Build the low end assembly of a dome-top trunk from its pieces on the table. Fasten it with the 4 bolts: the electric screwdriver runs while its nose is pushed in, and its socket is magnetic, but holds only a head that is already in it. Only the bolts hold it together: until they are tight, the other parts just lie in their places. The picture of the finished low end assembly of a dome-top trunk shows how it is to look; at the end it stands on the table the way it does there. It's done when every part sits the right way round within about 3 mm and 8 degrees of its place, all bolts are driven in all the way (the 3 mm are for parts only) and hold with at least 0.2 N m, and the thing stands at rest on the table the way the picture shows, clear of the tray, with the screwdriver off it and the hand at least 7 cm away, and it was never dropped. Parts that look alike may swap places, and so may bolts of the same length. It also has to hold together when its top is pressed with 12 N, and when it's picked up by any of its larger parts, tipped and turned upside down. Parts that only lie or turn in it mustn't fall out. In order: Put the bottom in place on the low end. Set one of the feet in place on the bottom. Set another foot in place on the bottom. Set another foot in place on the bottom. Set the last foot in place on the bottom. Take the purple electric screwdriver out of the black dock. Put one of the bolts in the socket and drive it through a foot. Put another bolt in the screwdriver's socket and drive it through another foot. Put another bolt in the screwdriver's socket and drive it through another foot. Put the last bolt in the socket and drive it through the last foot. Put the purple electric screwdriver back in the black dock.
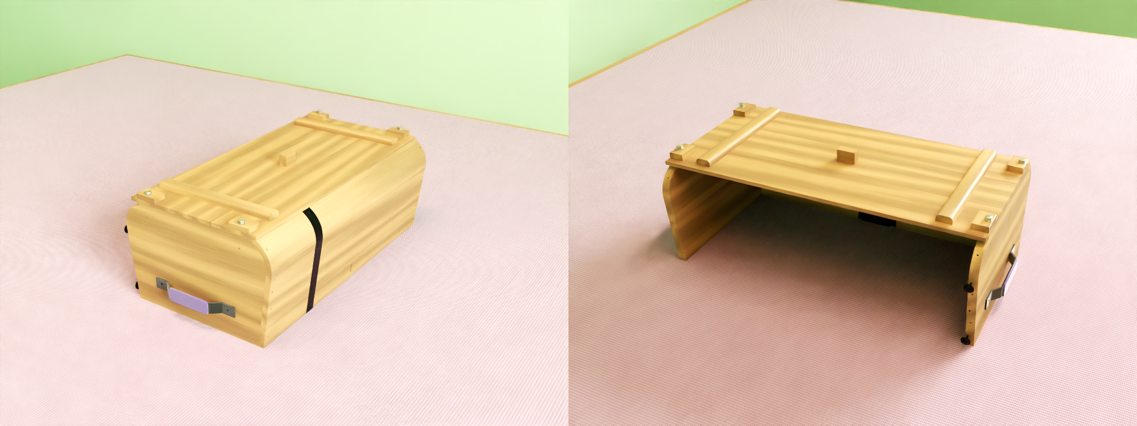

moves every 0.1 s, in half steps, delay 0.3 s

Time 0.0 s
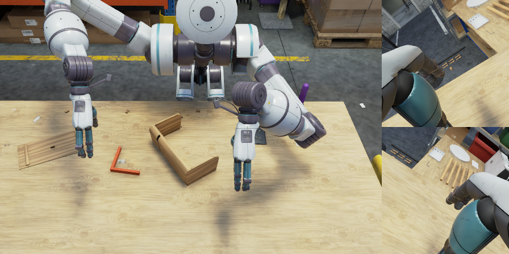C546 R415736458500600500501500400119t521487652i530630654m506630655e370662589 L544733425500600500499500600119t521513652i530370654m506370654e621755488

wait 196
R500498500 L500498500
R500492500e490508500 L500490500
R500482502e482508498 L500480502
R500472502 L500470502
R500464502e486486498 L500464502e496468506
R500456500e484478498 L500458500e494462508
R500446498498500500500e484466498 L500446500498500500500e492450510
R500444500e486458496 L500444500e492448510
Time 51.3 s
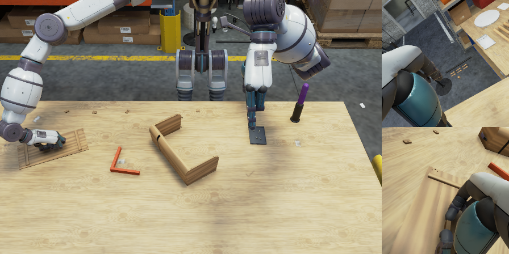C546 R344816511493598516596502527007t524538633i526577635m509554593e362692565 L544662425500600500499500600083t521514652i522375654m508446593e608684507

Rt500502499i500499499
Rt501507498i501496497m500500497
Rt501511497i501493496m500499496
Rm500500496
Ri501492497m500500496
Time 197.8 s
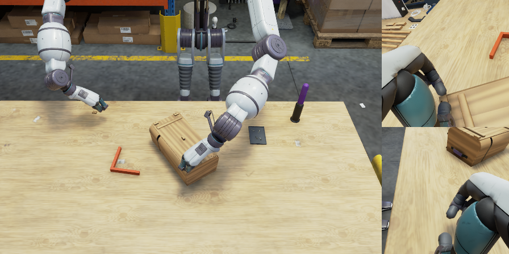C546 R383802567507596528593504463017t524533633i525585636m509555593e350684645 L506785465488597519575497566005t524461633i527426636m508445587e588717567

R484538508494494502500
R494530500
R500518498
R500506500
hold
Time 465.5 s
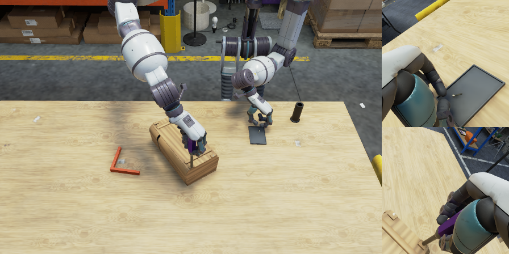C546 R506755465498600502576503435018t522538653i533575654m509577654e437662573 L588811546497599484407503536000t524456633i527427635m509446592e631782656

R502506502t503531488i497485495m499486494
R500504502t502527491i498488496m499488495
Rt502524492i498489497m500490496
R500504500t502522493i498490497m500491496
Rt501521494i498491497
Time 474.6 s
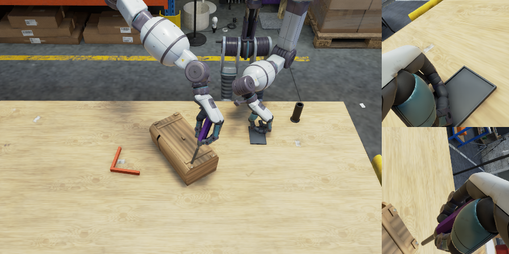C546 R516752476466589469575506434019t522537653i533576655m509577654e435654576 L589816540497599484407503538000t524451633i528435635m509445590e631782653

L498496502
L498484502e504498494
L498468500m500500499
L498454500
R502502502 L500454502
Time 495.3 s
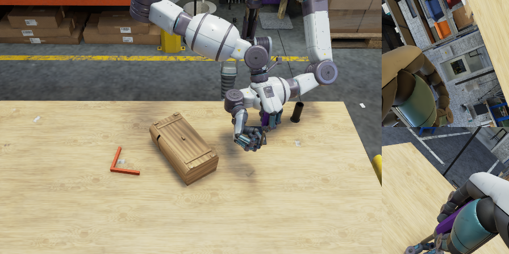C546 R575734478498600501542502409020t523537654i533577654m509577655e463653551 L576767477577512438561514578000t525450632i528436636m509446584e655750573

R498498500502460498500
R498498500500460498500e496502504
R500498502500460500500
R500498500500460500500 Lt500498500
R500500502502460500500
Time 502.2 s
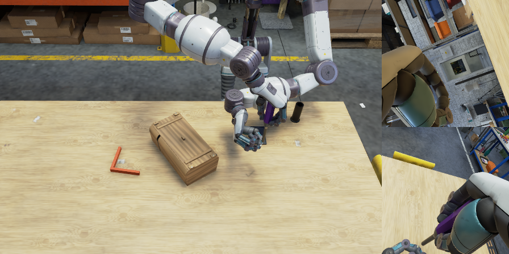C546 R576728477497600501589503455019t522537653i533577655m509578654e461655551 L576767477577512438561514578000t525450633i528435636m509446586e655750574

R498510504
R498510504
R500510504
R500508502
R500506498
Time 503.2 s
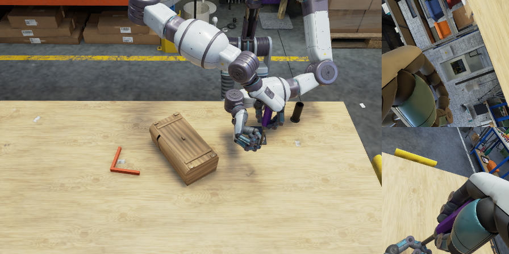C546 R575733479498600501589503455019t522537653i533577655m509578654e461657552 L576767477577512438561514578000t525450633i528435636m509446586e655750573

R502504498
R502504498
L500498500
hold
hold
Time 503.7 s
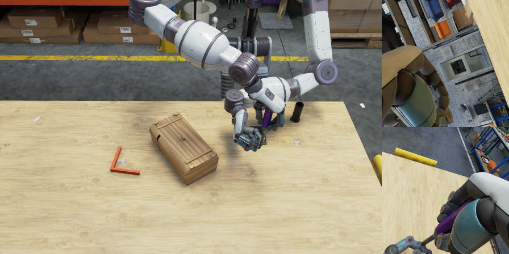C546 R575734478498600501589503455019t522537653i533576655m509577654e462658551 L576767477577512438561514578000t525450633i528435636m509446586e655751574

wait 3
R500502502t501514497i499494498m500493498e500494500 Lt500498499i501503498
R500504502t501512497m500494498 Lm500500498
R500506502t501511497i499495498m500495498 Li501504498m500499497
R498508500t501510498i499496499
R498508500m500496498
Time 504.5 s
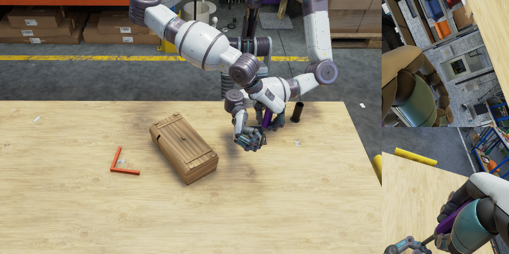C546 R575734478497600501589503455019t522537653i533576655m509577655e462657551 L576767477577512438561514578000t526450633i528435636m509446586e655751574

R498508500t500509498 Lm500500499
R500508502i499496499 Lt499497499
R500510502m500496499
R500510502
Rt501508498
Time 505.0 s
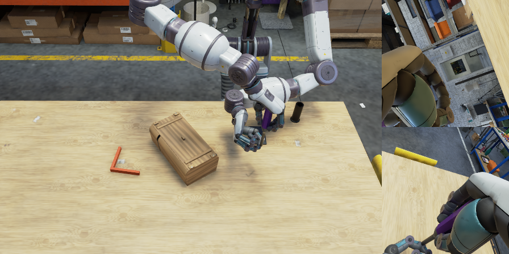C546 R575735478498600501589502455020t522537654i533577655m509578654e462658551 L576768477577512438561514578000t526450633i528436636m509445583e655751574

Li500502498
hold
Ri499497499 Lt498497499
Lt499497499i501503498m500500499
R500494500 Lm500500498
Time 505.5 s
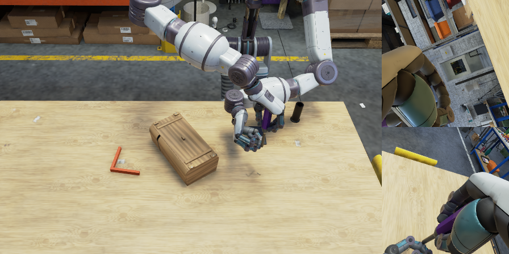C546 R575736478498600501589502455020t522536654i533577655m509578654e461658551 L576767477577512438561514578000t527450633i528436635m509445582e655750573

R500488502 Lm500499497
R502484502
R500484502
R500488502 Lm500500499
hold
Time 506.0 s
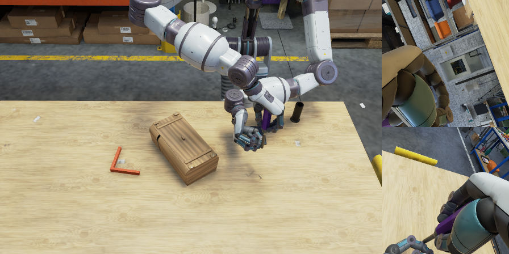C546 R575735478498600500589502455020t522536654i533577655m509578655e461658551 L576767477577512438561514578000t525449632i528436635m509444580e655750573

R500496500
hold
hold
hold
Lt499498499m500500501
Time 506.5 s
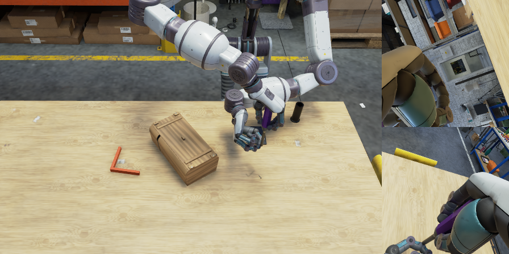C546 R575734478498600501589502455020t522537654i533577655m509578655e461658552 L576767477577512438561514578000t525449632i528436635m509444579e655751573

Lt499499500i500502499m500501502
Lm500501503
Lm500501503
Li500501499m500500503
Lt499500500m500500503
hold
R500496500t501511498i499495499m500495498 Lm500500502
R500488500t502516496i499493498m500493497
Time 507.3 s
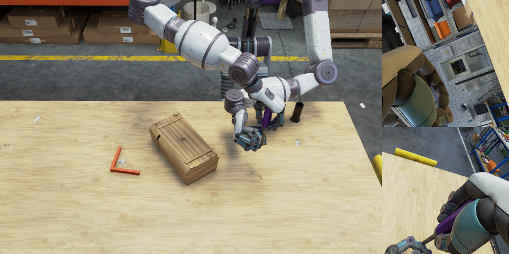C546 R575734478498600501589502455020t522537654i533577655m509578655e461657552 L576767477577512438561514578000t525449633i528435635m509445583e655750573

R500478500i499492498m500492497
R502472498t501516495i499492497 Lm500500501
R502472496
R506474494e506484496
R506480492
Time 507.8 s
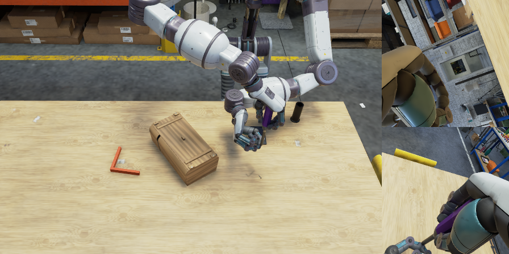C546 R575731478498600501589503455019t523537654i534577655m509578655e461656552 L576767477577512438561514578000t525449633i528435635m509445585e655750573

R504488494 L500500500
hold
hold
hold
hold
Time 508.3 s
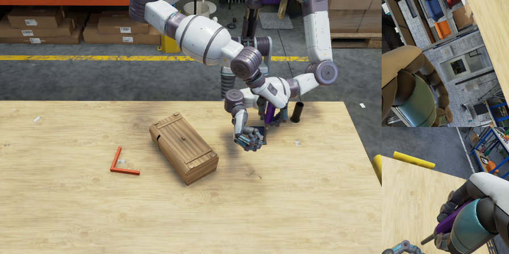C546 R576727477498600501589503455019t523538653i534577654m509578655e462654551 L576767477577512438561514578000t525449633i528435635m509445586e655751573

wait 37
Rm500491496
hold
hold
hold
Rm499492497
hold
hold
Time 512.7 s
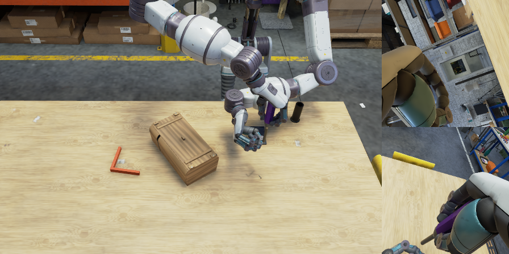C546 R576727477498600501589503455019t523537653i534577654m510578654e462654551 L576767477577512438561514578000t525449633i528435635m509445586e655751573

Ri498492498
hold
hold
hold
hold
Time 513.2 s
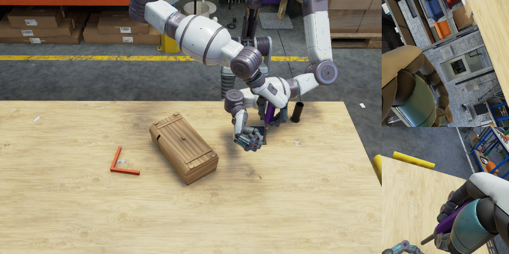C546 R576727477498600501589503455019t523538653i533577654m509578654e462654551 L576767477577512438561514578000t525449633i528435635m509445586e655751573

hold
hold
hold
hold
Rt500515496
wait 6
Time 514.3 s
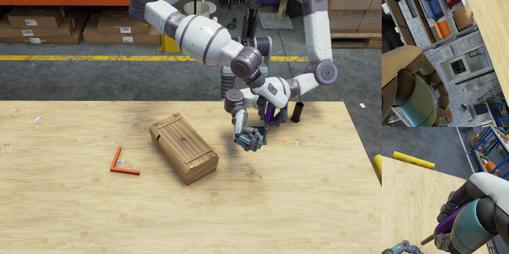C546 R576727477498600501589503455019t522537653i533577655m509578654e462654551 L576767477577512438561514578000t525449633i528435635m509445586e655751573

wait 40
R500494502
R498484502
R490474504
R466474513500496500500
R440480521500494500500e455498535
R418488526500492498500
R407490528500490498500e435508555
R403498530502488498500
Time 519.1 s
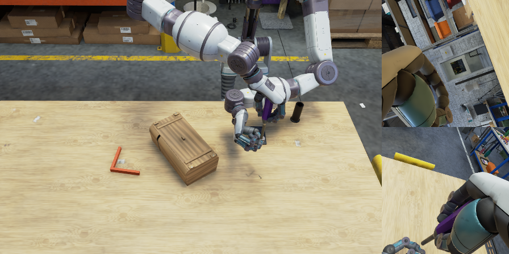C546 R568722480497600500590502458019t522537653i533577655m509578654e457653555 L576767477577513438561514578000t525449633i528435635m509445586e655751573

R405502530502488498500 L498500502
R409506528502490500500e443514557 L488498512t500502500i500499499m500500502
R410508526502490500500 L478496522t500505501i500495500m499500503
R409508528500490500500 L473492529506502506500t500506501i499493500m499499504
R407512530500490500500e453512559 L479492528514502514500m500500503
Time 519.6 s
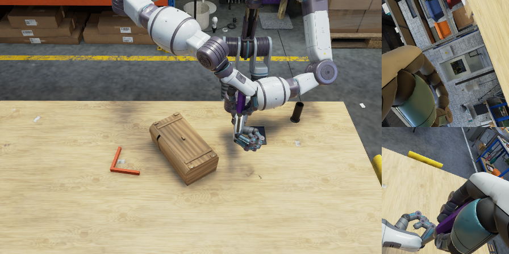C546 R544722487499600500594501466019t522537653i533577655m509578654e440657570 L574767478577513438561514578000t524450632i528434635m509445587e654751574

R415514530502492500500 L494494520520504520500i499496500m500500503
R430512525502492500500 L512496512524504524500
R452510517502494500500 L524496504527504525500t500501500i500499500m500500502
R472506509 L522496504527504527500e536496507
R486502504500498500500 L522498504527504527500
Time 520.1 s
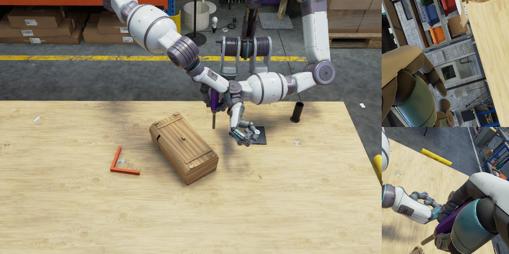C546 R522726494500600500597500474019t522537653i533577655m509578654e429661585 L572767484572533439561511578000t524456633i527427635m508445592e655753576

L522496504527504527500
R500498500 L522500506529506527500
L520500504527506527500
L522500502527504525500
L522500502527504525500
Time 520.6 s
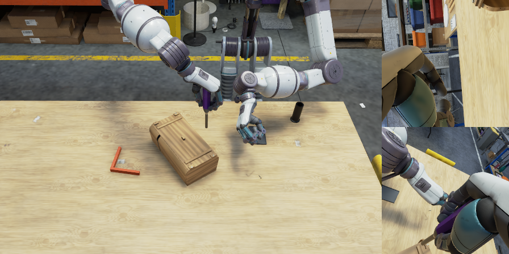C546 R519727495500600500597500475019t522537653i533577655m509578654e427662588 L576768485559560447563507577000t524456633i527427635m509445593e664753579

L522502504529504527500
L522504504529504527500
L522504502527506527500
L524506502527506527500
L522506502527504527500
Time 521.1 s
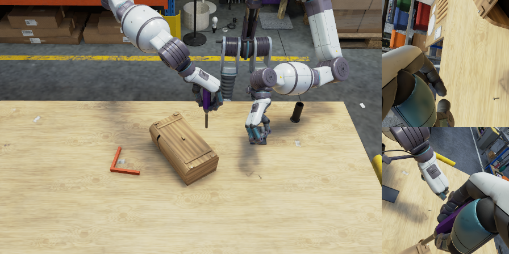C546 R520727495500600500597500475019t522537653i533577655m509578654e427662587 L581769487538585464565503576000t524456633i527427635m509445593e672752582

L522506502529504525500
L522506500529504525500
L522506500527504527500e526490503
L520508500525504526500
L520506500520504522500
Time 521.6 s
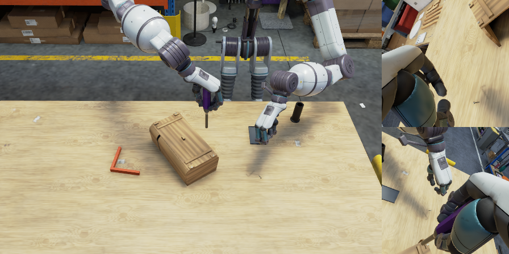C546 R520726495500600500597500475019t522537653i533577655m509578654e427662587 L586771488515598485568500573000t524456633i527427635m509445593e679750584

L514504500516504516500
L508502500510502510500
L504502500506500506500
L502502500502500502500
hold
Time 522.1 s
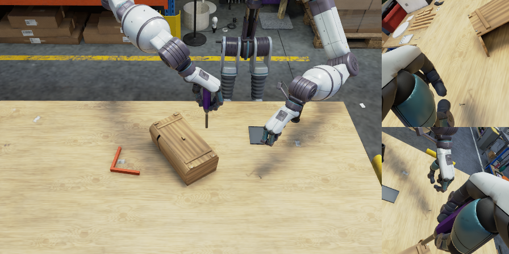C546 R520726495500600500597500475019t522537653i533577655m509578654e427662587 L589772488500600499570500571000t524456633i527427635m509445593e683749585

L500500500
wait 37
L500502498
L498516492502504502500
L496534484504506502500
L495554474506510504500
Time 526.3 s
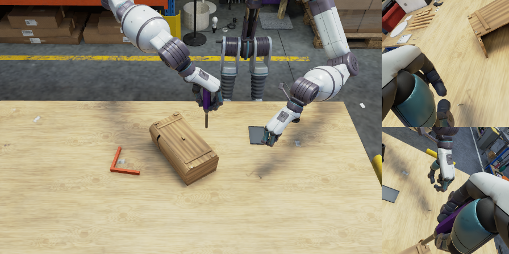C546 R520726495500600500597500475019t522537653i533577655m509578654e427662587 L589773488500600500570500571000t524456633i527427635m509445593e683749585

L495570464508514506500
L497584454510518506500
L497588448510520506500
L495586448508520508500
L495582456508516506500
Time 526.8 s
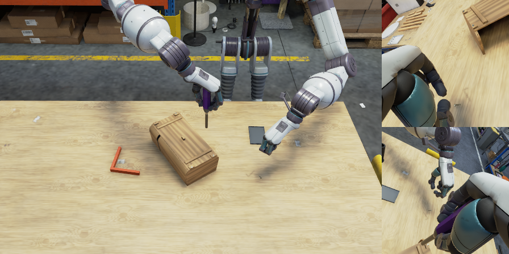C546 R520726495500600500597500475019t522537653i533577655m509578654e427662587 L588785482497600506576498565000t524456633i527427635m509445593e678749581

L495570468506512504500
L496556480
L500542492500502502500
L502532500
L502516502
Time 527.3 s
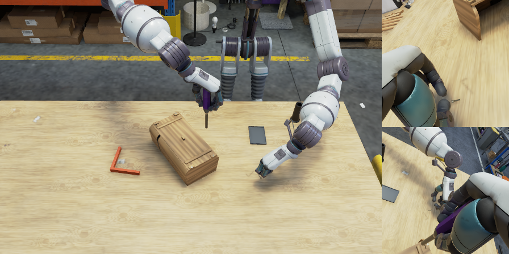C546 R520727495500600500597500475019t522537653i533577655m509578654e427662587 L586807471494599515585497552000t524456633i527427635m509445593e665747573

hold
hold
hold
hold
L500500500
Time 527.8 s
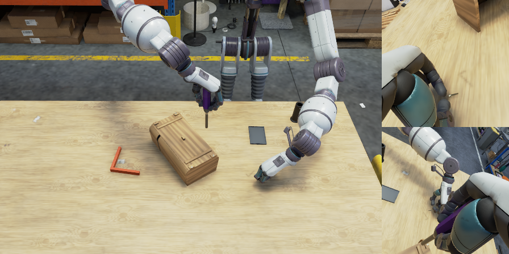C546 R520726495500600500597500475019t522537653i533577655m509578654e427662587 L586812471494599514585498552000t524456633i527427635m509445593e664748574

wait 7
L492504502
L480510508
L476516512500502500500
L480518510
Ri498491497 L488518506
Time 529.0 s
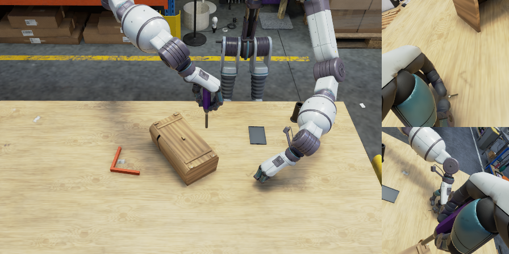C546 R520726495500600500597500475019t522537653i533577655m509578654e427662587 L584813472493599514585498552000t524456633i527427635m509445593e663749574

L496518504
L500512500
hold
hold
hold
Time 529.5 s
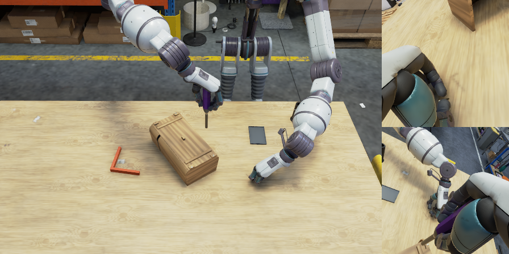C546 R520726495500600500597500475019t522537653i533577654m509577654e427662587 L582817473494599514586498552000t525456633i527427635m509445593e661750575

hold
Lt499499500i500501500
Lt499496500i500504500
hold
Lt500496501i500504501
Lt500497501i500504501
Lt500497500i500504500
Lt500500499i500501499
